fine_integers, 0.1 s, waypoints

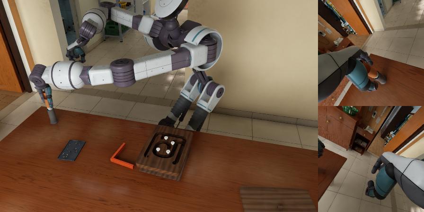R 591 -425 277, 0 0 -100, 50 -86 0, 16, tips 24 33 133, 26 84 135, 9 54 92. L 852 -279 152, 0 5 -100, -3 100 5, 65, tips 21 -15 153, 34 -101 155, 9 -101 154. Base. Camera 1066 1137 971, -48 -67 -56, -81 59 -2
59119,-42491,27657,-30318,-8190,-46,1593,2395,3271,13346,2566,8396,13518,887,5412,9233,85236,-27920,15227,-534,31397,726,6548,2138,-1526,15308,3354,-10145,15476,896,-10084,15437,0,0,0

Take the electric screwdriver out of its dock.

59163,-42428,27622,-30318,-8190,-47,1586,2395,3297,13348,2500,8314,13506,889,5414,9205,85242,-28001,13920,-524,31373,725,6391,2152,-1541,15308,3323,-9949,15476,895,-10068,15439,-2,1,-1
